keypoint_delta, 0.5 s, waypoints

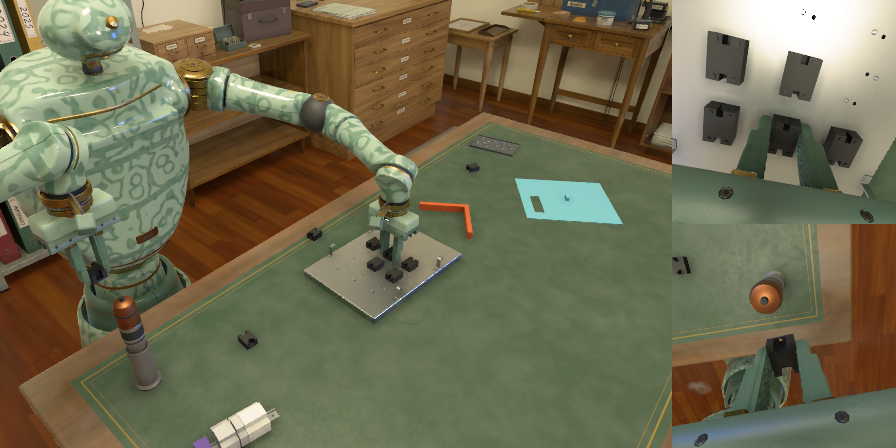R -392 526 640, 0 100 0, -62 0 -78, 24. L 124 745 962, -1 100 0, -70 0 71, 25. Base. Camera 775, 0 57 82, 100 1 0

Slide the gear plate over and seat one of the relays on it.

R500500500486500481515500518 L475499485517499481482499517
